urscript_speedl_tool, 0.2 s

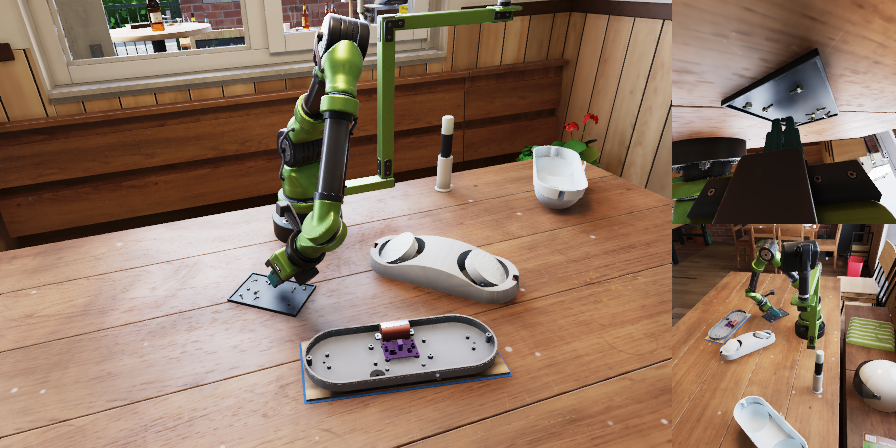R -141 528 742, -48 75 46, -70 -1 -72, 6. Camera 556, -2 49 87, 100 5 0

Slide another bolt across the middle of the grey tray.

speedl(in_tool([0.002, -0.002, 0.011, -0.05, -0.03, -0.09]), a=5)
rq_move(242)
